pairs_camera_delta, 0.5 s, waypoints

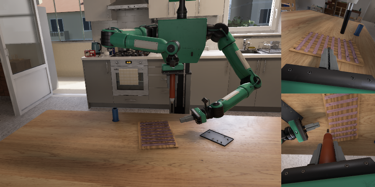R 173 -41 1131, 4 94 33, -100 5 -2, 29. L 236 152 1170, -96 28 -4, -13 -31 94, 2. Base. Camera 606, -4 -95 -32

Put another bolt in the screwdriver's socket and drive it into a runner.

R: position x=+44 y=+15 z=-12 rotation rx=-0.2 ry=+0.1 rz=+0.0 grip=-29 | L: position x=+0 y=+0 z=+0 rotation rx=+0.1 ry=+0.3 rz=-0.3 grip=-2 | base forward=+0 left=+0 turn_left=+0.0
